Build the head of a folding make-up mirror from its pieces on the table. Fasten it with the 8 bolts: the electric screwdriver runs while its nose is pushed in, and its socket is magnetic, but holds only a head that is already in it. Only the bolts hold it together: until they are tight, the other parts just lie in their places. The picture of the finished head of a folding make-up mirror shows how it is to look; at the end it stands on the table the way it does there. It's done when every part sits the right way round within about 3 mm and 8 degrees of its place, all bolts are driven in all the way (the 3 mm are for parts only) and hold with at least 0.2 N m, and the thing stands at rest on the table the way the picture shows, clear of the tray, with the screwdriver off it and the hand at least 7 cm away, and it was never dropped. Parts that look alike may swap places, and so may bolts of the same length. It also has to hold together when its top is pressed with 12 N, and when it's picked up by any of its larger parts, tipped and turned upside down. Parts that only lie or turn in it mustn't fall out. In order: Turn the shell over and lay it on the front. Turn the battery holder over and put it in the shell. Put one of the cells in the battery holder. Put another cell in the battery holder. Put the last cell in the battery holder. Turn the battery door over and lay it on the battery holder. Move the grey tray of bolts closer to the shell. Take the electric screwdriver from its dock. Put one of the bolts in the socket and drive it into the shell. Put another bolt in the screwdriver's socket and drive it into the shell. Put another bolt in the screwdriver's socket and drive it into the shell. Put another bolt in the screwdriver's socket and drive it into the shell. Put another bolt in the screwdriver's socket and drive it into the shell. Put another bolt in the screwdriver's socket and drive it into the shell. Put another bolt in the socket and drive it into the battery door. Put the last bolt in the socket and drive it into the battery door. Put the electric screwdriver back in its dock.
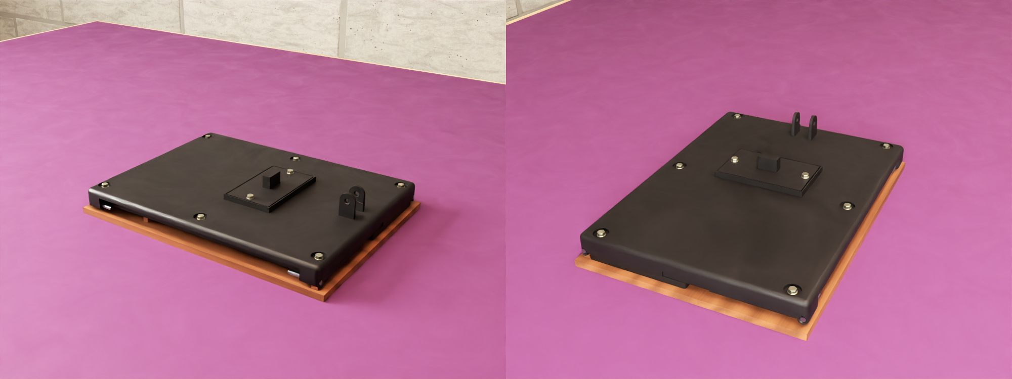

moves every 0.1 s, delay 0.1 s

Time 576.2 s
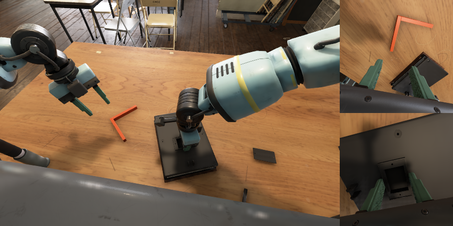C554 R518626306500600500479500598049e574521290 L446593321523597496584482552054e373542275 E509554

L489502500506529509500
L489501500505529509500
L490501500504527508500
L491502499503523508500
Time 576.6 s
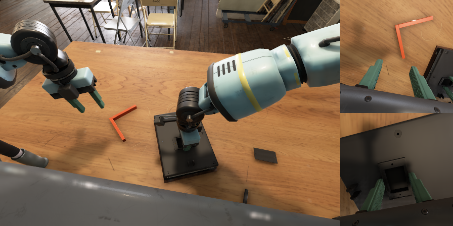C554 R518624305500600500479500598049e575520289 L441593320508600498599492509054e374539276 E509554

L493502499502517506500
L496501500501511503500
L498501500500505502500
hold
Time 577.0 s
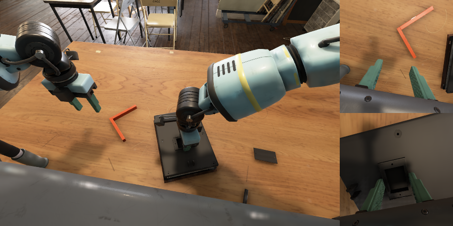C554 R518624305500600500479500598049e575520289 L438593320501600500599499486054e374539277 E509554

hold
hold
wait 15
R499500499500500499500
R498501498501500498500
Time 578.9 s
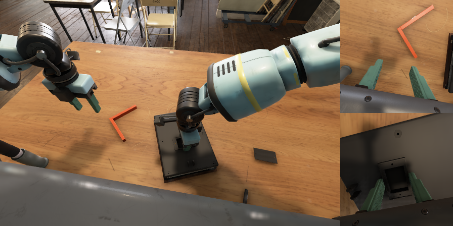C554 R518625305501600500479500598049e574520289 L438593320500600500599500486054e374539277 E509554

R498503498502500497500
R498504498501499497500e494504501
R498505498e500509502 Le500497499
R499504499500500499500e504510502
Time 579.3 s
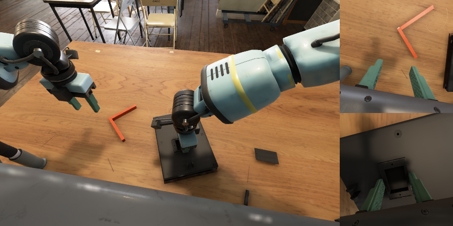C554 R517624303505600501478500598049e571518289 L438592319500600499599500486054e374538276 E509554

R500501502
R501508498 L499504499
R501501501
hold
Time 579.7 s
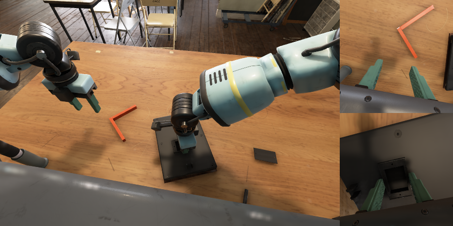C554 R518628304505600501478500598049e573523290 L438593320500600500599500486054e374538277 E509554

R502500500
R503500501
R502501501500500501500
R502501501500500501500
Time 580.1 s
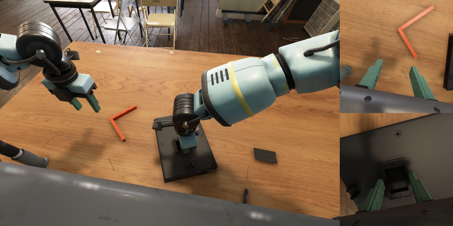C554 R518628304504600501478500598049e574524290 L438593320500600500599500486054e374538277 E509554

R503501501500500501500
R503502501500500502500
hold
R503502501500500500500
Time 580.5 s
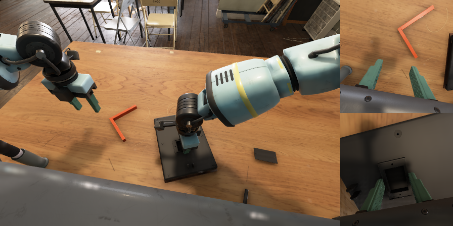C554 R518629304500600501478500598049e576525290 L438593320500600500599500486054e374538277 E509554

R503502501500500500500
hold
hold
hold
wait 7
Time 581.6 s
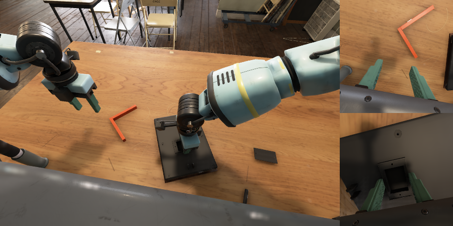C554 R518629305500600501478499598049e576525290 L438593320500600500599500486054e374538277 E509554

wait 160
R502501500
hold
hold
hold
hold
hold
hold
hold
hold
hold
hold
hold
hold
hold
hold
hold
hold
hold
hold
hold
R502501500500501499514
hold
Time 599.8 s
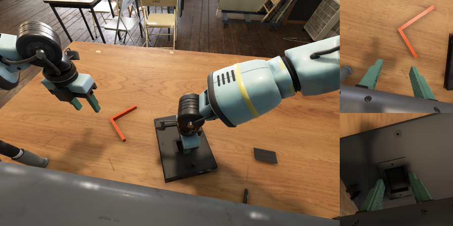C554 R519629305500600501478499598054e576525290 L438593320500600500599500486054e374538277 E509554

hold
hold
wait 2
R500499500
R500496500
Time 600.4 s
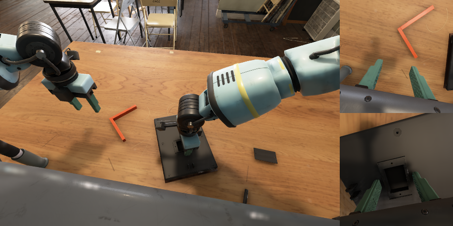C554 R519629305501600501479499598063e576525290 L438593320500600500599500486054e374538277 E509554

R500493500
R500488500
R502484499
R509481498
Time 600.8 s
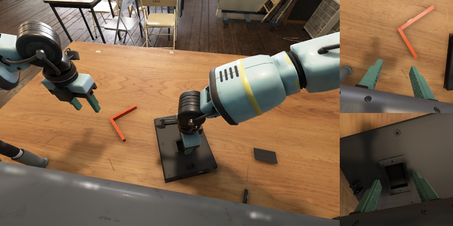C554 R519624304501600501479499598063e578521289 L438593320500600500599500486054e374538277 E509554

R517480498
R528481497
R537482496
R543483495499500500500
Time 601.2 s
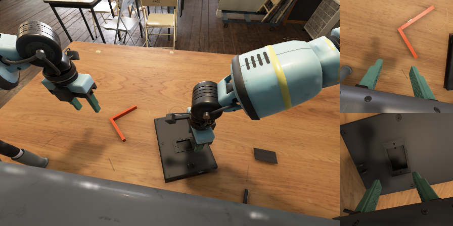C554 R531615303500600501479499598063e590515284 L438593320500600500599500486054e374538277 E509554

R545483495499500500477e548496478
R546484494e551502475
R547485494e551506471
R548485495e548507468
